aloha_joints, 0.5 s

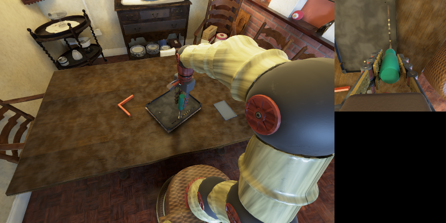R joints 1 -9 26 103 0 60 64, 484 -7 959, 1 -1 -100, -90 -44 0, 34. Torso joints 55. Base. Camera 46 175 1536, 56 -13 -82, -22 -97 0
[0.012, -0.162, 0.461, 1.795, -0.008, 1.039, 1.109, 0.25, 0.055, 0.000, 0.000, 0.000]

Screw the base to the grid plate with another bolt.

[0.012, -0.170, 0.437, 1.777, -0.008, 1.089, 1.109, 0.00, 0.055, 0.000, 0.000, 0.000]
